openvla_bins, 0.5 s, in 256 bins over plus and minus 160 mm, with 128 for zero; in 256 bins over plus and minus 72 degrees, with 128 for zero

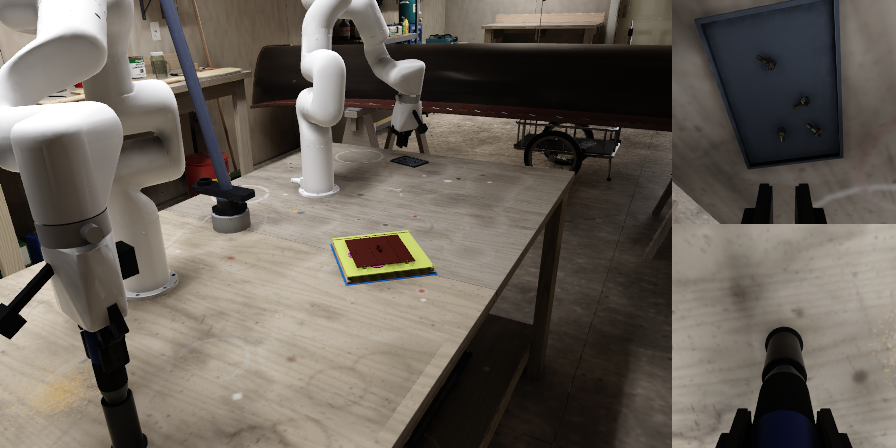R -288 150 663, 4 92 40, -74 -24 63, 36. L 237 -300 1902, -7 82 56, -86 24 -46, 13. Camera 555, -4 -92 -39

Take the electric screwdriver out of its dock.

126 103 118 128 128 128 57 128 128 128 128 128 128 36
